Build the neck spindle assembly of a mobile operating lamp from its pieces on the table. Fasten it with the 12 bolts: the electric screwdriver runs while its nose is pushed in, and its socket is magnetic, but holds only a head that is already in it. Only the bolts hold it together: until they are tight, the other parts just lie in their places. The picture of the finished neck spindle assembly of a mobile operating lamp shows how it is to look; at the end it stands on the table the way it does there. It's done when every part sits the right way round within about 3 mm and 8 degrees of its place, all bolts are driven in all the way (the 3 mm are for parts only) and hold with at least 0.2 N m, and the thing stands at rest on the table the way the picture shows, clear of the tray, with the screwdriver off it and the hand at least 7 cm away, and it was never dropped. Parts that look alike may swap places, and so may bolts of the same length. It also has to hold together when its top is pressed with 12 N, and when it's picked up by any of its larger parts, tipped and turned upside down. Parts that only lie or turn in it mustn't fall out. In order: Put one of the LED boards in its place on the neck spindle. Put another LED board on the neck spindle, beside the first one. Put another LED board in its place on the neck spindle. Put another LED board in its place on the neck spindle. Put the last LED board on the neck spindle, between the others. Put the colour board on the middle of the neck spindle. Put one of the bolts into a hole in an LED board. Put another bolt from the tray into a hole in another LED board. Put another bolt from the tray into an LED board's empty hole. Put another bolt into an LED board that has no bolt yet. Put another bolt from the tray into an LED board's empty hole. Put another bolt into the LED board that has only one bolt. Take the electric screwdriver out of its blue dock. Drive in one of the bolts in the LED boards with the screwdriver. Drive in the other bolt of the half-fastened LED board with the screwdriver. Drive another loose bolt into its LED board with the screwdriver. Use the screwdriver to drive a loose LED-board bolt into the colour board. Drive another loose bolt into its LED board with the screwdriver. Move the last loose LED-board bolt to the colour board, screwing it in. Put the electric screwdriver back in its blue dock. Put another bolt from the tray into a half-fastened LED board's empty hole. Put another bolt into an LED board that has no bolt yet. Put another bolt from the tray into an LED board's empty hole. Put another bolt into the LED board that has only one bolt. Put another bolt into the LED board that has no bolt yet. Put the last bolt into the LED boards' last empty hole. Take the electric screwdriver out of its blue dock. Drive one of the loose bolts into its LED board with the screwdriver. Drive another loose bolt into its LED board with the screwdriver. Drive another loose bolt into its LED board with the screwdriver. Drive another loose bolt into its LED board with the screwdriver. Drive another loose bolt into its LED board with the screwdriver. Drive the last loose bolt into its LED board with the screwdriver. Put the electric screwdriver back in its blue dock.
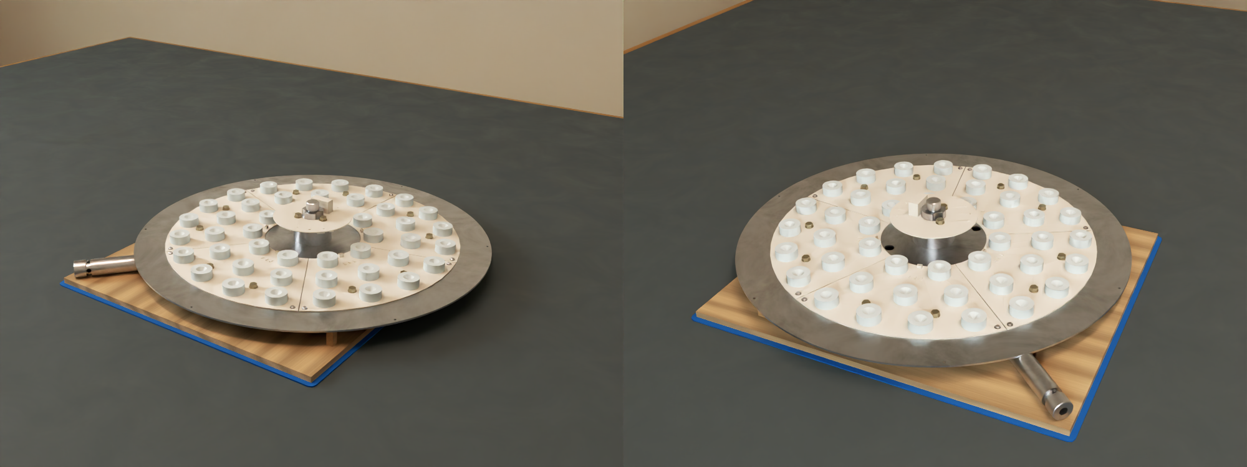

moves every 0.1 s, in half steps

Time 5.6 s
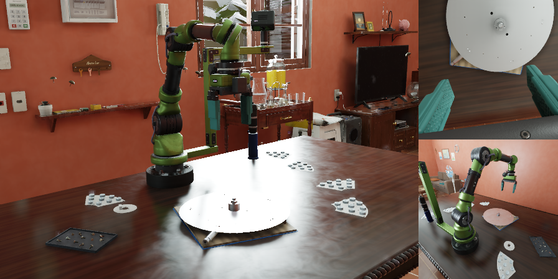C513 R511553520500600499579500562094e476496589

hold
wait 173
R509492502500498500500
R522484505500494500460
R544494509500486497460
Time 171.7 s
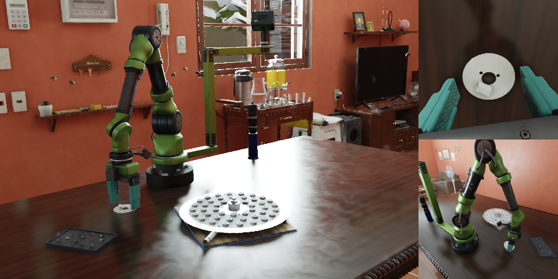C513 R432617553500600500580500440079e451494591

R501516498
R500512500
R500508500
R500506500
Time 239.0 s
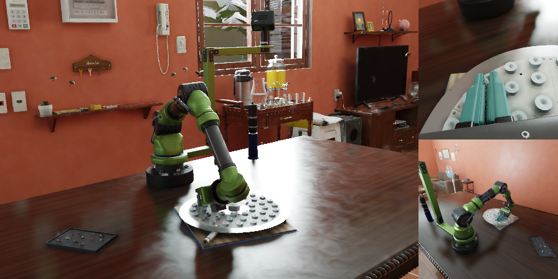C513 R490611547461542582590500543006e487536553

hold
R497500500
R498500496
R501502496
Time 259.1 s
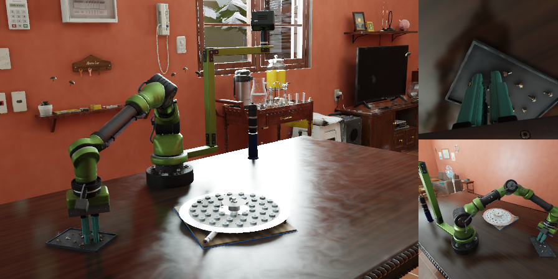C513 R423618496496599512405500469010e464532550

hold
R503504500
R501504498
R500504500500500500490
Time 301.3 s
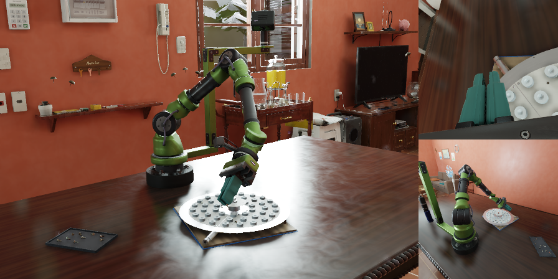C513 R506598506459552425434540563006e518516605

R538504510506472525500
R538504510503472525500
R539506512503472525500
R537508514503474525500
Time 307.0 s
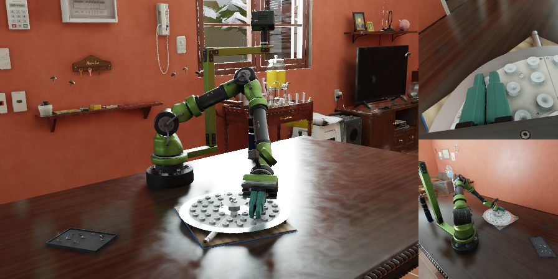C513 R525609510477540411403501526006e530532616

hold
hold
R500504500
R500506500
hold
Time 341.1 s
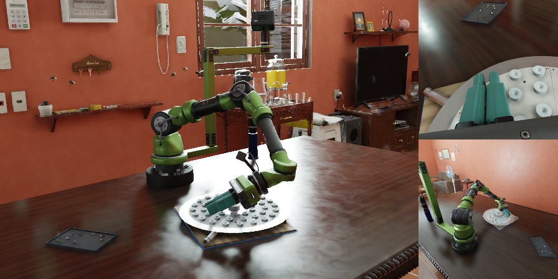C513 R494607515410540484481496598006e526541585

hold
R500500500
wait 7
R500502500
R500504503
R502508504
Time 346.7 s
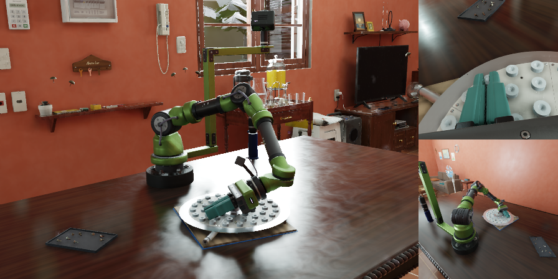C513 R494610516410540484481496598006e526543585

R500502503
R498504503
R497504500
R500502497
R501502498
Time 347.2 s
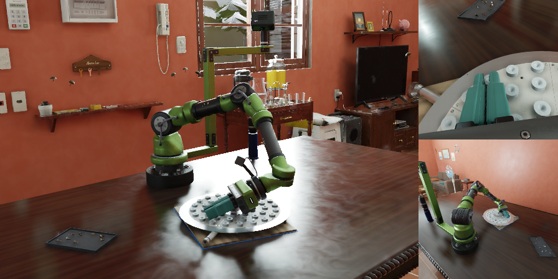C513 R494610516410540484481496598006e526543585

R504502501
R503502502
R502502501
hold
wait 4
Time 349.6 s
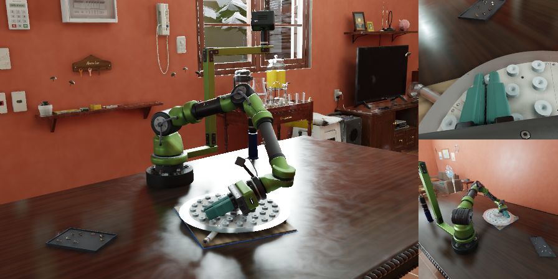C513 R494611516410539484481496598006e526543585

hold
hold
hold
hold
R500498500
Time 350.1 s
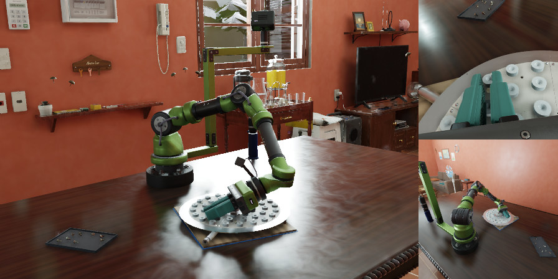C513 R494611516410539484481496598012e526543585

R500496500
R501492498
R503490500500500500512
R504490501
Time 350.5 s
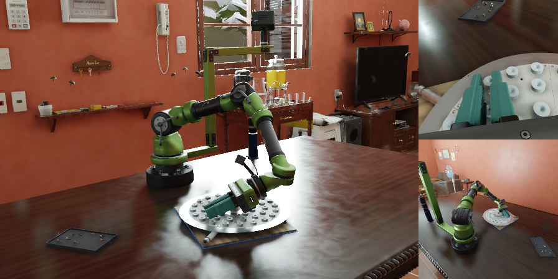C513 R494609516410539484481496598013e526542586

R504492501
R507490501
R507488501
R504490501
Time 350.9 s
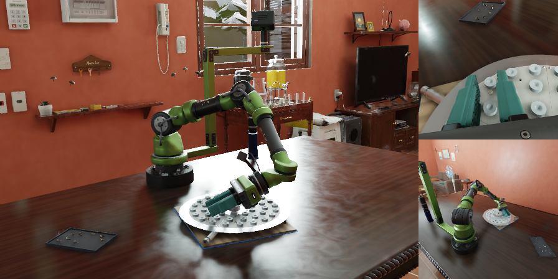C513 R495607516410540484481496598024e526541586

R500492500
hold
hold
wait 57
R498494499500498497500
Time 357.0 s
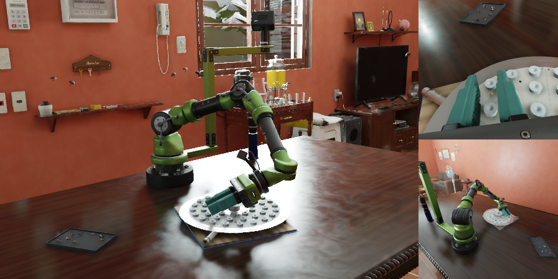C513 R495606516410539484481496598024e526540586

R490484497499496494500
R481478492496494489500
R471478488494490482500e482446516
R461482485493486477500
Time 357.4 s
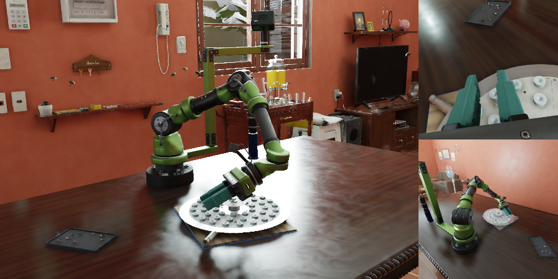C513 R491602515414546478476501597024e523532589

R454486481493484474500
R448490479492484471500
R445494477494482469500
R440498476496482469500
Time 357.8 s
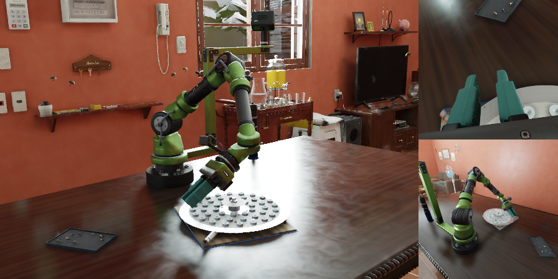C513 R480600510429562465465512593024e513517591

R439502477499482469500
R439504480500484467500
R438506482505484468500
R435508482509484469500
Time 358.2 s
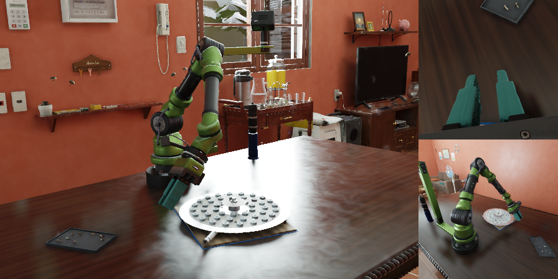C513 R468601506448575459459521589024e497505587

R432508482512486469500
R431508487515486471500e391476470
R430508488517488472500e397486472
R429510493521488473500e401498471
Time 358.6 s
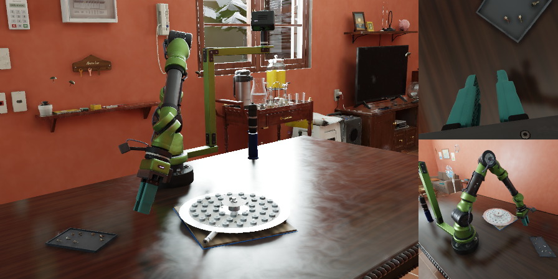C513 R451603502474589464454522586024e474500581

R431510494523488475500
R437512496524490476500
R440516499526490477500
R444518500527490478500
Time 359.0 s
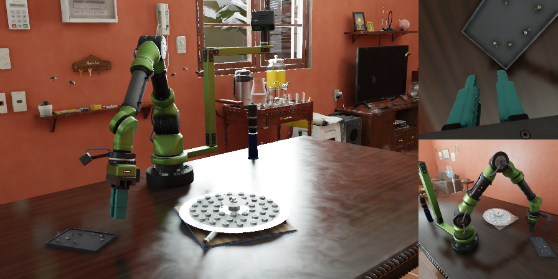C513 R437606501493598480451515586024e455503574

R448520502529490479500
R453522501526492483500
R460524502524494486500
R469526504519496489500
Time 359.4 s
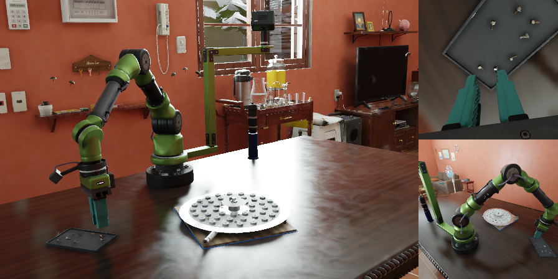C513 R427610502507600500447504585024e444513565

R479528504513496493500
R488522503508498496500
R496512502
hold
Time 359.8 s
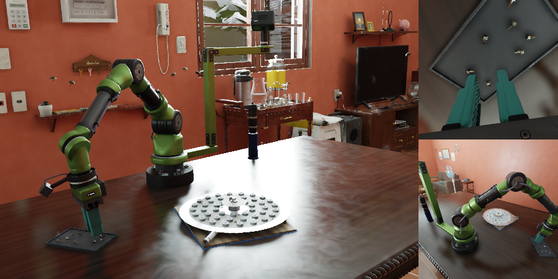C513 R424615502511599507446500584024e440518561

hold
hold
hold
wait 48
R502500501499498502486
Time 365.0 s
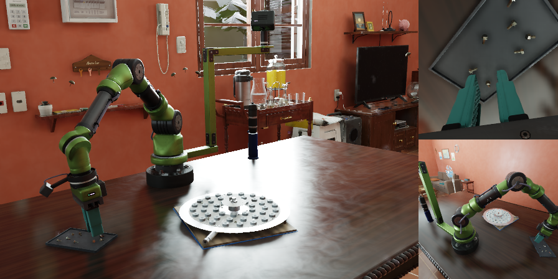C513 R424615502511599506446500584024e441518561

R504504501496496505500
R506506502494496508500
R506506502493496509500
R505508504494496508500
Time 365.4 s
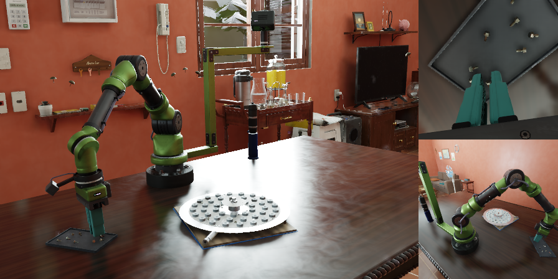C513 R425616503505600502443501582010e443516563

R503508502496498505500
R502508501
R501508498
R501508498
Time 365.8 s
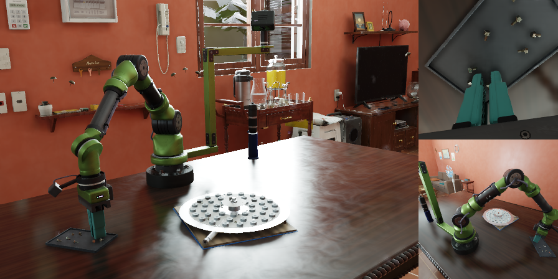C513 R425618503503600501442501582010e444515563

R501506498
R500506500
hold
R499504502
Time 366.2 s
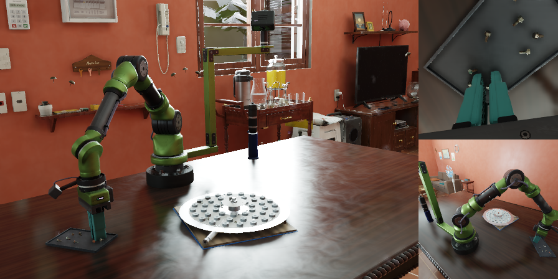C513 R425619503504600501442501582010e443516562

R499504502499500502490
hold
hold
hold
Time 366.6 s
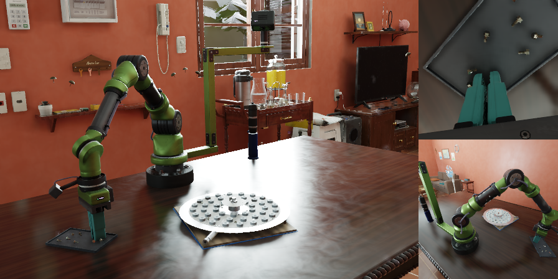C513 R425619503503600500443501582006e444516562

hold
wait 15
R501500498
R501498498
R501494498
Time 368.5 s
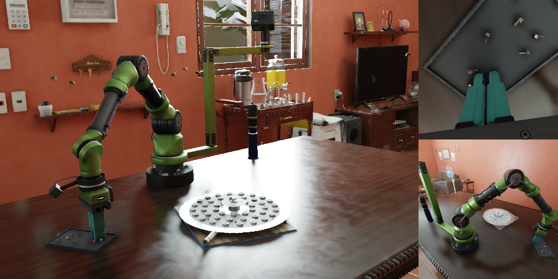C513 R425619503503600501442501582006e444516562

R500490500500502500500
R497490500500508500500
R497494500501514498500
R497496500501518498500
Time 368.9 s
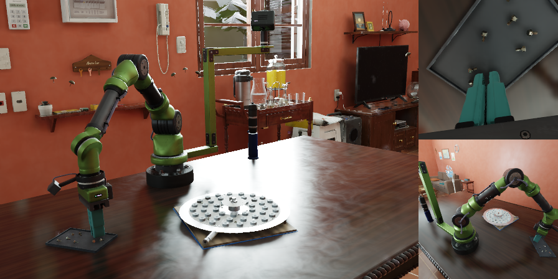C513 R425617503504600501449501586006e444515563

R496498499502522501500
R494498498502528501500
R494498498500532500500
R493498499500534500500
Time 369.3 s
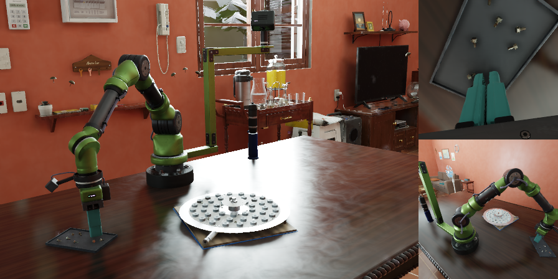C513 R424616502503600500469501595006e445515562

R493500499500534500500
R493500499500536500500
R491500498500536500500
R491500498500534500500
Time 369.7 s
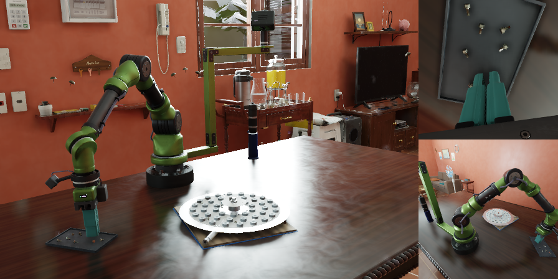C513 R422616502504600499495501600006e446516562

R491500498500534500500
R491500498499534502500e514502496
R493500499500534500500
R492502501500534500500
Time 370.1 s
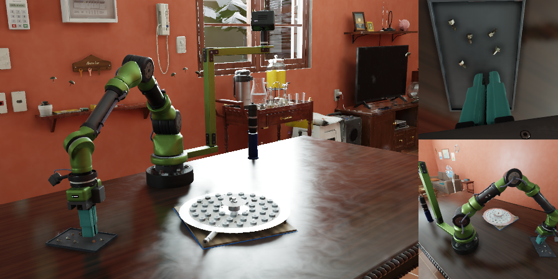C513 R420616502503600498521501598006e448516561

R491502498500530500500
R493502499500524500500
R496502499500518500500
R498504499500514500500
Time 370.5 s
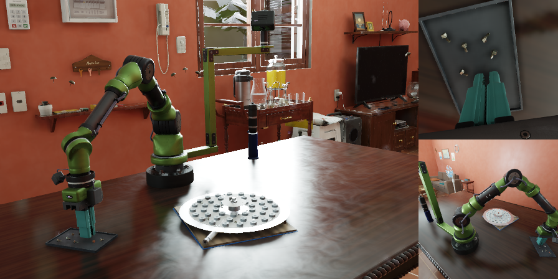C513 R419617502503600498538501593006e448517560

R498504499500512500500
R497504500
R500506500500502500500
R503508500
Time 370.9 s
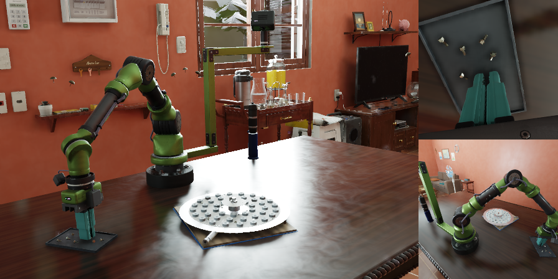C513 R419618502503600498542501591006e448517560

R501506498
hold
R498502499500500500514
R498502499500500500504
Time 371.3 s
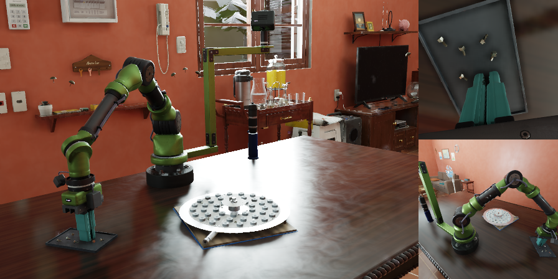C513 R419619502503600498542501591006e448518559

hold
hold
hold
hold
R500498500500500500514
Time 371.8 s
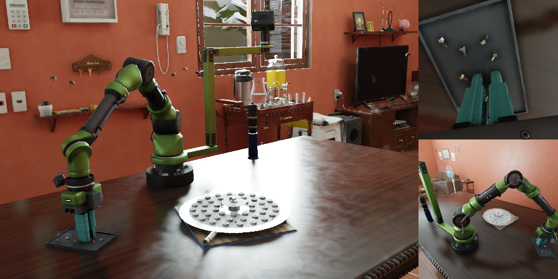C513 R418619502503600498542501591010e448518559

R499490502
R498484503498500499500
R495486503496500492500
R492490504494500488500
